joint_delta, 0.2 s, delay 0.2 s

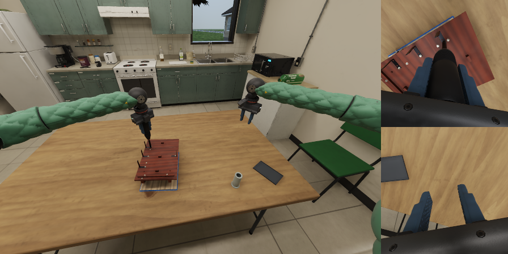R joints 89 66 -90 102 -91 89 -89, 762 -457 1042, 0 0 -100, 82 57 0, 40. L joints 86 40 -89 101 -94 89 101, 797 140 1016, 1 0 -100, 64 -77 0, 36. Torso joints 720. Base. Camera 150 -17 1494, 79 -13 -60, -16 -99 0

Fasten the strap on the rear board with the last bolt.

R500501500501500500500500 L509499506498510511499490 B500500500
